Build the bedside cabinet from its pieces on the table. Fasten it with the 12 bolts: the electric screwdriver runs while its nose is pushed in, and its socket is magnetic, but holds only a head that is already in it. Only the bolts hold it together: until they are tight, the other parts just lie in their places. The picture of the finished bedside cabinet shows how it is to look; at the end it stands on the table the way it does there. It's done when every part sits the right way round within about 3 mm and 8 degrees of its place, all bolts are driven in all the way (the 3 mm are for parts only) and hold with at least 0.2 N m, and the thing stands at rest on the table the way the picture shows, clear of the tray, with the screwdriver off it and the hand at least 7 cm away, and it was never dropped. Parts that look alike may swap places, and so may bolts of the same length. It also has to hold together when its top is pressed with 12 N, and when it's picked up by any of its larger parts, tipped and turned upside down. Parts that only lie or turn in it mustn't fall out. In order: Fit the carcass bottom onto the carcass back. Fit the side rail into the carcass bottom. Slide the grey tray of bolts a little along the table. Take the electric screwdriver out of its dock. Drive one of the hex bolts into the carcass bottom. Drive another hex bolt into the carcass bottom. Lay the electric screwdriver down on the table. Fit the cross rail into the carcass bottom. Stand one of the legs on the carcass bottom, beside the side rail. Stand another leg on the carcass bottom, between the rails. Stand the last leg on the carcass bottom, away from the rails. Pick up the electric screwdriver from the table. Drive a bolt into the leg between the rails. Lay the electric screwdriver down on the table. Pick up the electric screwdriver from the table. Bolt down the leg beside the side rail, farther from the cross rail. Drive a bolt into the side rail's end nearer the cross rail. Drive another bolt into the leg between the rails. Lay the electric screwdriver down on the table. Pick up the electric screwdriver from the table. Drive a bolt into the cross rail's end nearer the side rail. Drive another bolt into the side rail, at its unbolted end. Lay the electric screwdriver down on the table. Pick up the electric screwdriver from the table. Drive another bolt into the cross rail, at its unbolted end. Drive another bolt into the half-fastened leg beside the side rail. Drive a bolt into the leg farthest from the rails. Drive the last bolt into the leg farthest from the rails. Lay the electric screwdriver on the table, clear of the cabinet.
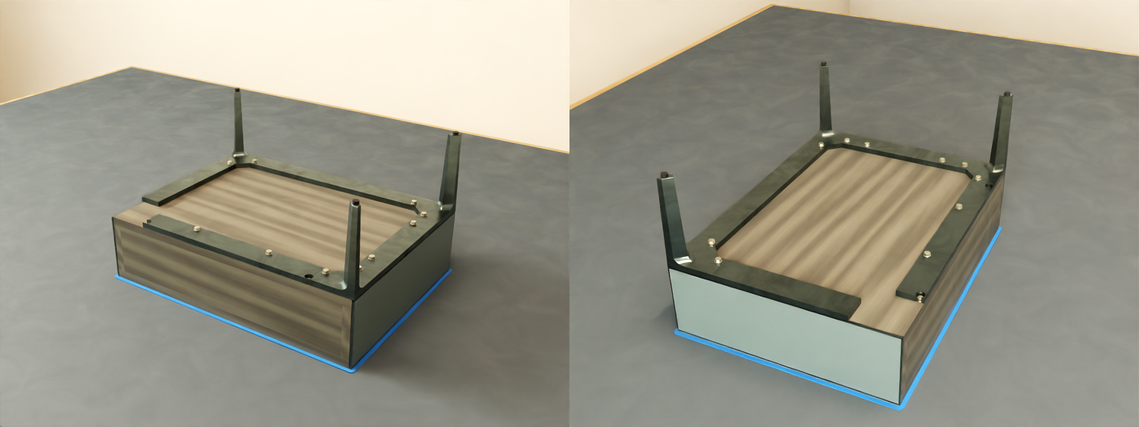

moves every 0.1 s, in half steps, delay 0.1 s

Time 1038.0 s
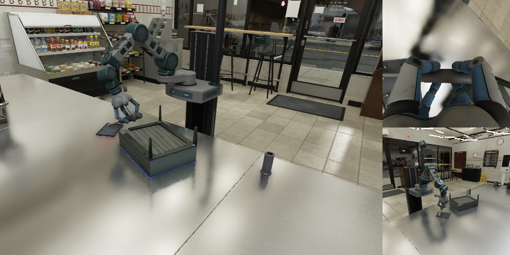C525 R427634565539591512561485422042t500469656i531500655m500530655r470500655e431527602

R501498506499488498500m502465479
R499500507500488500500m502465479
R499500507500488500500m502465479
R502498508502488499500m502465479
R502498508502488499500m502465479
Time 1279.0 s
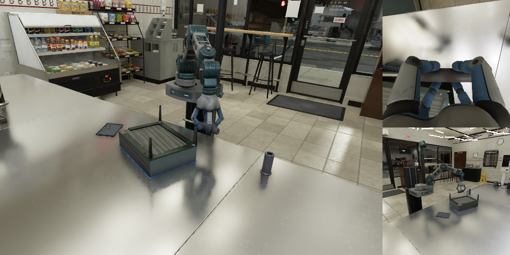C525 R523614514504600499510499401044t500468655i531500656m500531656r470500656e506521581

R425430528501488493500i465501481
R421434530499486494500i465501481
R421438530499484494500i465501481r534501480
R419446531501484493500i465501481r534501480
R413456532500484491500i465501481r534501480
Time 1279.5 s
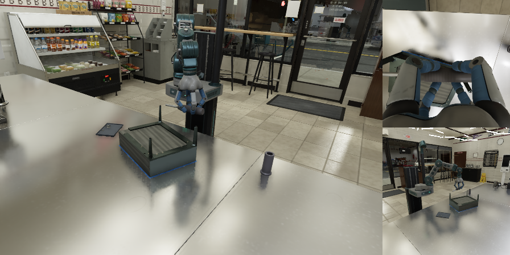C525 R503597522510599498523496403044t500468655i531500656m500531656r470500656e491512592

R409466532498484492500i465501481r534501480
R406474536498484492500i465501481r534501480
R407486537498482492500i465501481r534501480
R404500536498482492500i465501481r534501480
R405512534497484490500i465501481r534501480
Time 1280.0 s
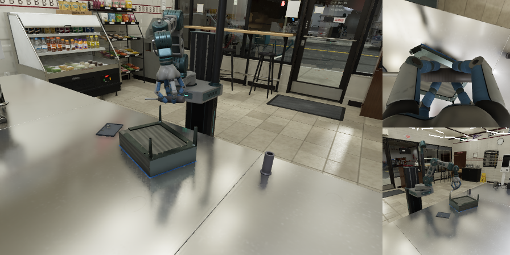C525 R478592532518598498538491408044t500468655i531500656m500531656r470500656e475508601

R410522531497484490500i465501481r534501480
R412532530496484493500t500520491i466501481r534501480
R413540532496484493500i466501481r534501480
R415548531496486493500i466501481r534501480
R419552531496486493500i465501481r534501480
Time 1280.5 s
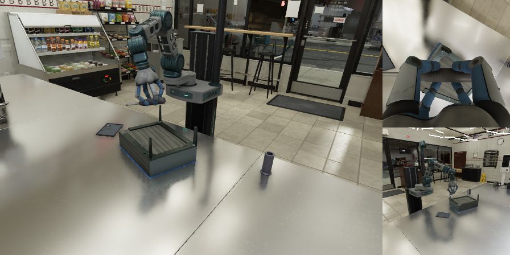C525 R455602541527596498550484415044t500468655i531500656m500531656r470500656e459511603

R425556528495488494500i465501481r534501480
R430564526496488496500i466501481r534501480
R434570524496488496500i466501481r534501480
R440572519496490497500i466501481r534501480
R450564516496494497500i466501481r534501480
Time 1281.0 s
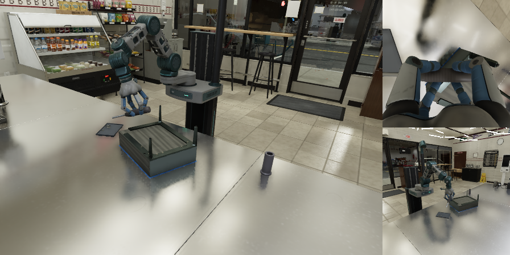C525 R437620548532595497559478422044t500468655i531500656m500531656r470500656e443519601

R463552512499494498500i466501481r534501480
R475538508499496498500i466501481r534501480
R487526504i466501481r534501480
R495514503i466501481m501465480r534501480
R500504500499500503500i466501481m501465480r534501480
